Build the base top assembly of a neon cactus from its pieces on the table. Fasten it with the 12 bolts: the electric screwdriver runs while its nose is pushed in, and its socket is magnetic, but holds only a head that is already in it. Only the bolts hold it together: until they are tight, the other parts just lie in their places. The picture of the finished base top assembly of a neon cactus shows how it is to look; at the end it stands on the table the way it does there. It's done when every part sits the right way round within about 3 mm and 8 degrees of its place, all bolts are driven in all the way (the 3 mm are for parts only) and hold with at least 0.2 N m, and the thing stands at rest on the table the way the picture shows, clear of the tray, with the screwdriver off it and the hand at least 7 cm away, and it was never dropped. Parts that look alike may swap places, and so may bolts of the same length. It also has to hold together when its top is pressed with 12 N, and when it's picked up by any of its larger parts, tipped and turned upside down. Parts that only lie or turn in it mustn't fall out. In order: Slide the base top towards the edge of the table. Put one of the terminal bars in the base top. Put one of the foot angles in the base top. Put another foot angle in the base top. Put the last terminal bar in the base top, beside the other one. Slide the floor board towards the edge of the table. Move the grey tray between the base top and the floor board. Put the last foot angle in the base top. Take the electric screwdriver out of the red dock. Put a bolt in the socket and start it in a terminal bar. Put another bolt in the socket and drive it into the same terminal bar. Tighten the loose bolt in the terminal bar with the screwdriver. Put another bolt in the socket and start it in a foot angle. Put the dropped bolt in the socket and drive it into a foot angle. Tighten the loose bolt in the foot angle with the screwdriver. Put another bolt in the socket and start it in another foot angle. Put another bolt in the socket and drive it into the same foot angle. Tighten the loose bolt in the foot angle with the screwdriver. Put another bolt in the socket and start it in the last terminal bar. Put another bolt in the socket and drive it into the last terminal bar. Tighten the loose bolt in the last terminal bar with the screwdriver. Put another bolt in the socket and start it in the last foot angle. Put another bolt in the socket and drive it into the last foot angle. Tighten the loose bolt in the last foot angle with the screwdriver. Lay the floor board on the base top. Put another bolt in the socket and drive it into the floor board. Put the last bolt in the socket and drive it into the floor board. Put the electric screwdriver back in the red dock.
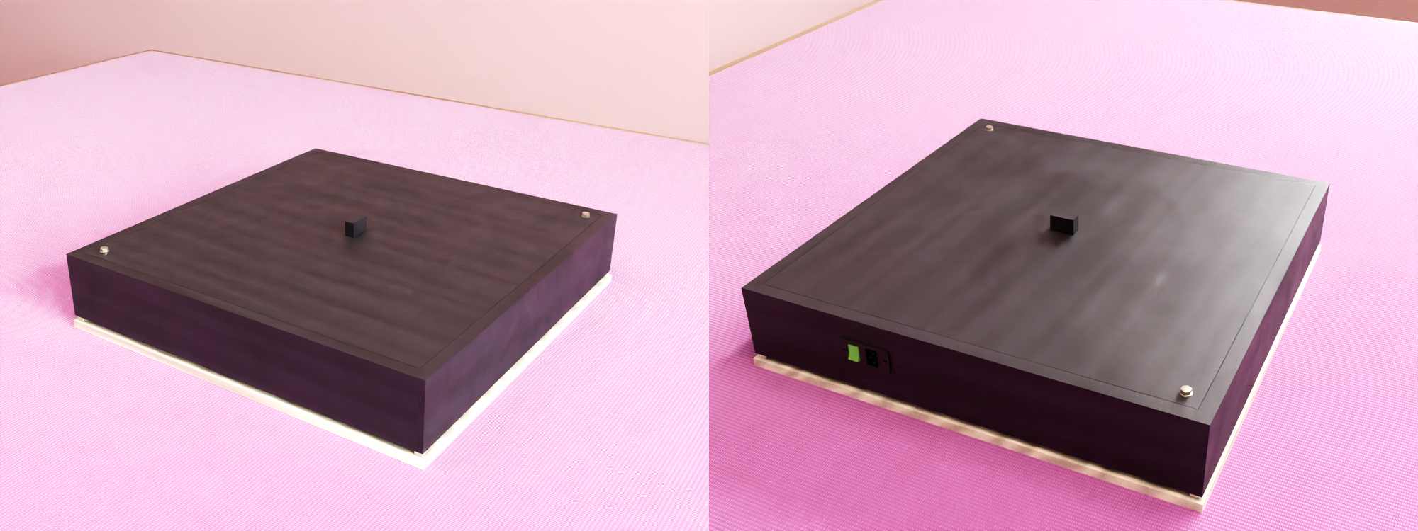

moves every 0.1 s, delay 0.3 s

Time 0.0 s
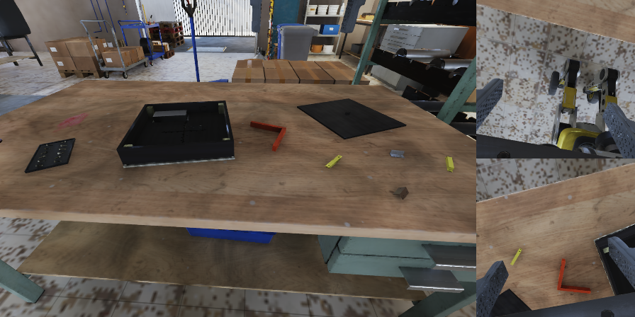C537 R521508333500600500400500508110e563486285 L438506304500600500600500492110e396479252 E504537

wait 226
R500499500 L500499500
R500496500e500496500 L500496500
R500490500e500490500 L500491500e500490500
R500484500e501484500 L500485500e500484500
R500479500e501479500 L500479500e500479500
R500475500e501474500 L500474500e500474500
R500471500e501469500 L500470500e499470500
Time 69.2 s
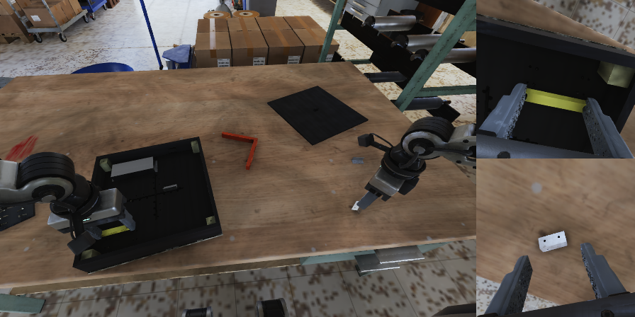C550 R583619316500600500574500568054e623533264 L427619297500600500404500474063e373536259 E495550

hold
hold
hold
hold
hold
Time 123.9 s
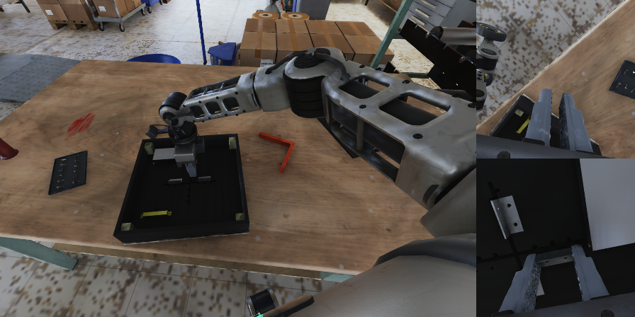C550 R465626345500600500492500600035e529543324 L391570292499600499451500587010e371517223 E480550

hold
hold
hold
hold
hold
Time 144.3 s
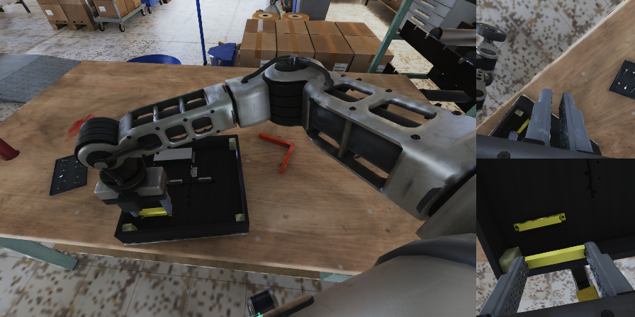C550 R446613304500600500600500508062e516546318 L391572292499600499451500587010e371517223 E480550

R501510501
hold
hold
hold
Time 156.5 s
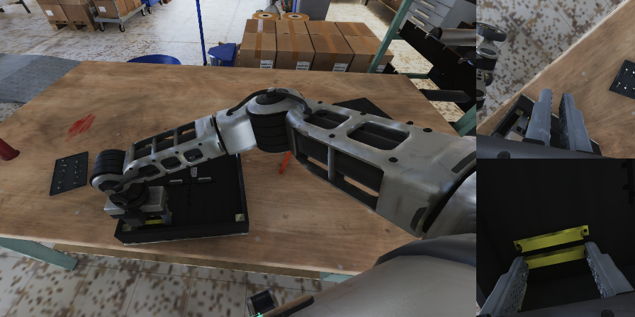C550 R445627304500600499600500507062e514553315 L391572292499600499451500587010e371517223 E480550

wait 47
R500503499
R500502499
R501500499
R501499499499500500514
R500499499499500500508
hold
R500500499
R500499499
R500495500
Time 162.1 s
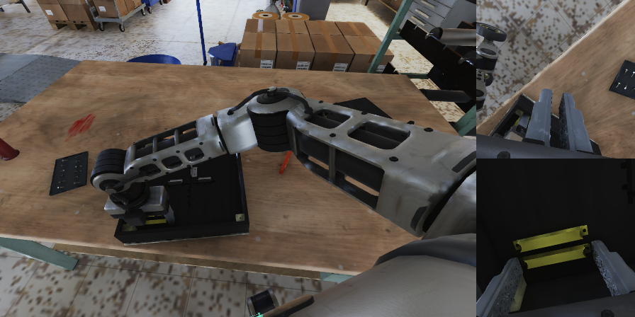C550 R445626304500600499600500507070e514553315 L391571292499600499451500587010e371517223 E480550

R500489500
R500480500
R502472502
R506466504
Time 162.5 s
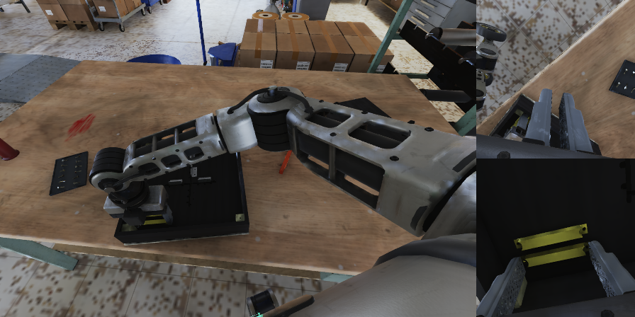C550 R445624304500600498600500507070e515552316 L391572292499600499451500587010e371517223 E480550

R513468507
R526479513
R537490518
R542496520
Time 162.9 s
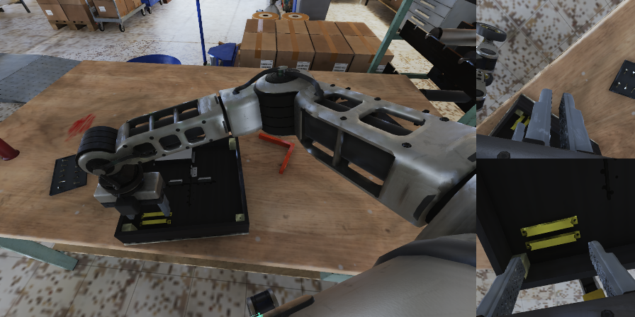C550 R449610306499600499600501507070e518545320 L391572292499600499451500587010e371517223 E480550

R542499521
R543500522
R544500523
R546500524
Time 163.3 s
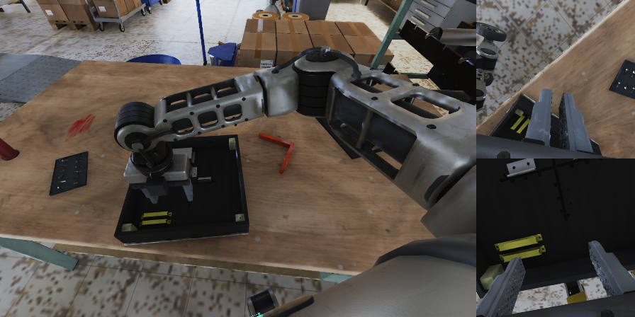C550 R465608314499600499600501507070e536543326 L391572292499600499451500587010e371517223 E480550

R547500524
R546499524
R545498524501500499500
R545498523502501499500
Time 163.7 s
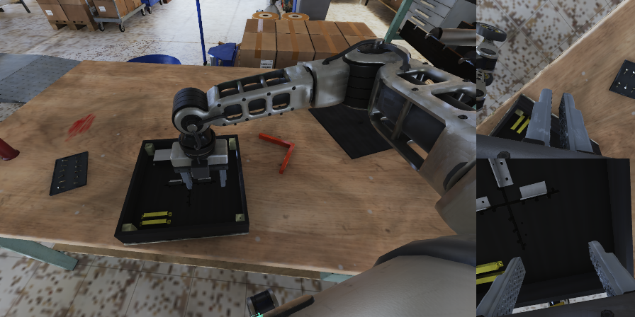C550 R485608323499600499600501507070e556541327 L391572292499600499451500587010e371517223 E480550

R546499523504502498494e539491490
R547499524506504497500
R548498525508505497500
R547498525509506497500
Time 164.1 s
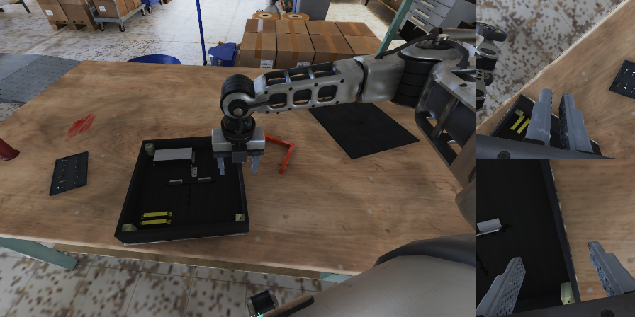C550 R507608334501600503600499505064e574539323 L391572292499600499451500587010e371518223 E480550

R546497525509506497494
R546497525509506496500
R547497525509505496500
R548497524509505497500
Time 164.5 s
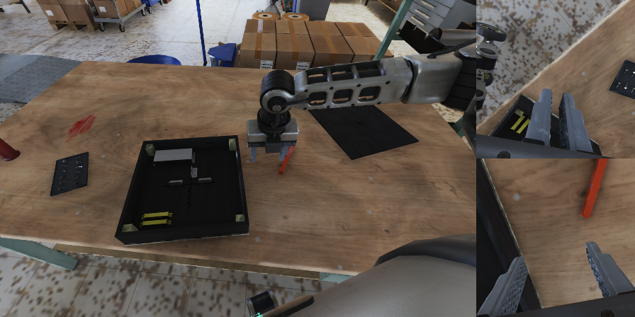C550 R527607345506599515600494496058e589537316 L391572292499600499451500587010e371518223 E480550

R547497524509506497494
R546498524509506498500
R546499525509505498500
R547500525509505498500
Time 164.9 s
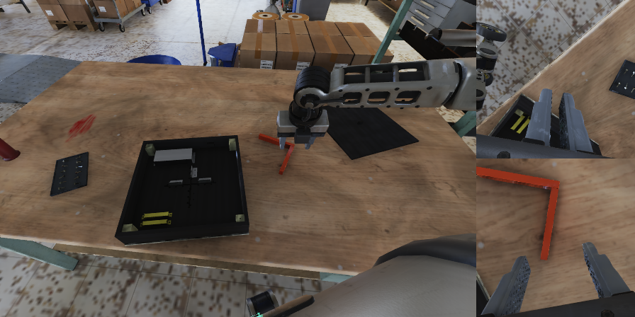C550 R545606353512596525599491488052e601536308 L391572292499600499451500587010e371518223 E480550

R546499524510505498495
R546498525510505498500
R546497526510505498500
R546498526509505499500
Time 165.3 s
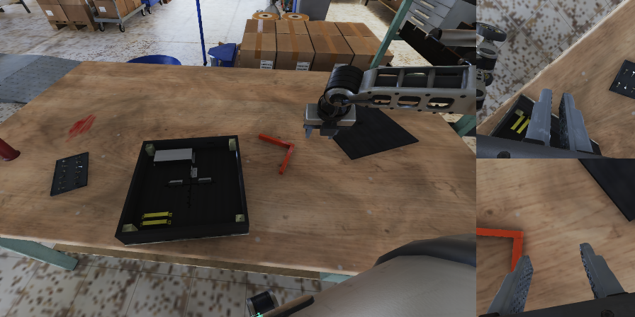C550 R567605365517591539597491479047e609535299 L391572292499600499451500587010e371518223 E480550

R546498525510505499494
R547498524510505499500
R546498524510505499500
R546496524510505499500
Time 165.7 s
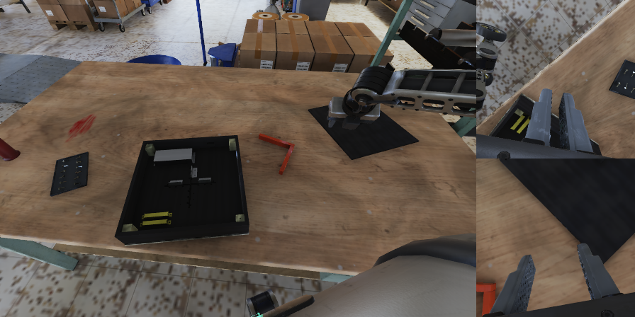C550 R587605376522584549595492470041e613535293 L391572292499600499451500587010e371518223 E480550

R545497524510504499494
R541500527510504500500
R535505532510504500500e492503513
R526511537509504500500
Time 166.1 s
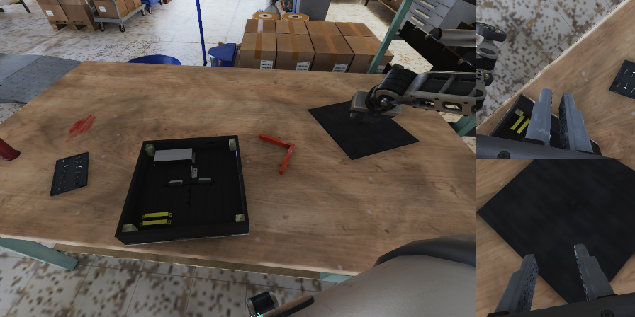C550 R605604384527577558593495464035e614535290 L391572292499600499451500587010e371518223 E480550

R518513536507503499500
R510513527504501499500
R505508518
R501504508
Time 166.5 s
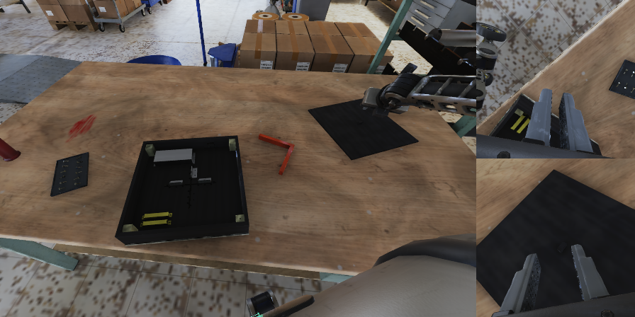C550 R617608399530569565591499459035e609538298 L391573292499600499451500587010e371518223 E480550

hold
hold
hold
hold
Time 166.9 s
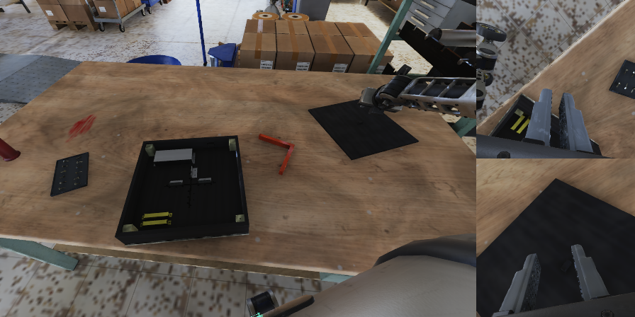C550 R619610403531568567591500459035e605541302 L391573292499600499451500587010e371518223 E480550

hold
R500504500 L500504500
R500512500e500512500 L500512500e500512500
R500520500e500521500 L500520500e500521500
R500524500e501525499 L500523500e500525500
R500520501e501522500 L500520500e500522500
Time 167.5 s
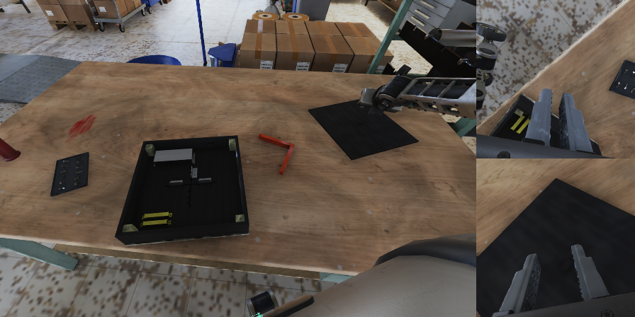C550 R619611403530568567591500459035e605542302 L391574292499600499451500587010e371519223 E480550

R500515500 L500515500
hold
hold
hold
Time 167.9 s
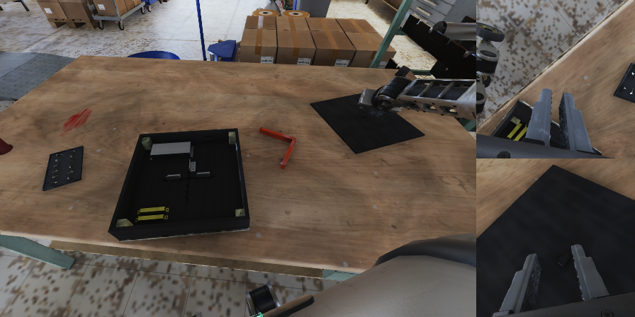C550 R619610403531568567591500459035e605541302 L391573292499600499451500587010e371518223 E480550

hold
hold
hold
hold
hold
